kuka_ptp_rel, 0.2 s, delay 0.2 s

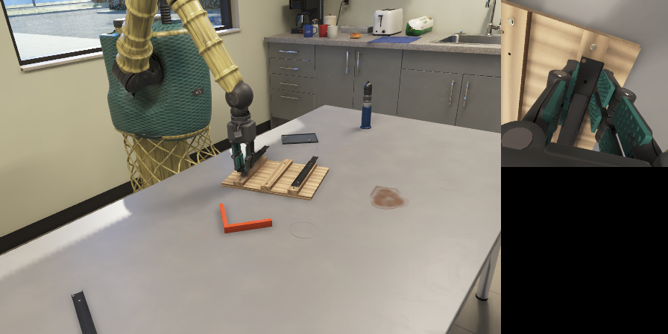R joints 143 10 5 115 -21 -30 -90, 671 -243 825, -1 0 -100, -96 -29 1, 24. Torso joints 523. Base. Camera 1506 -1123 1374, -61 67 -42, 75 65 -6

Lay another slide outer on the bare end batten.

PTP_REL {A1 -0.43, A2 -0.01, A3 -0.09, A4 -0.01, A5 -0.12, A6 0.46, A7 0.05}
GRIP(0.0)
